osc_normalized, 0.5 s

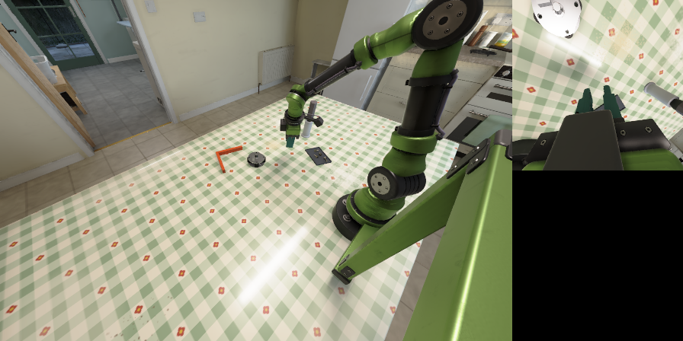R 366 -60 107, 13 -20 -97, 64 -73 24, 23. Camera 38 445 547, 50 -47 -73, -69 -73 0

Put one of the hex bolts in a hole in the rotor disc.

[-0.113, -0.183, 0.018, 0.009, -0.180, -0.521, 0.51]
